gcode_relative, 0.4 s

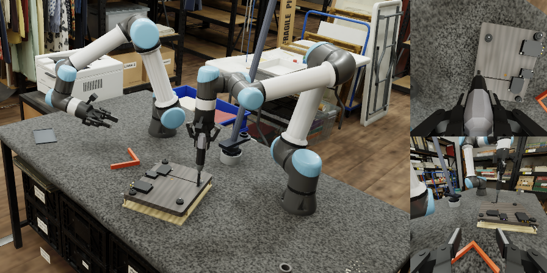R 449 -332 197, -49 84 -23, 87 50 1, 60. L 354 123 255, 1 2 -100, 50 -86 -1, 32. Camera 1482 1122 1032, -67 -59 -44, -69 72 9

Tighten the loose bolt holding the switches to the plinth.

T2 G91 G1 X-0.5 Y-0.2 Z-1.4 A0.0 B0.0 C0.0 S22.4
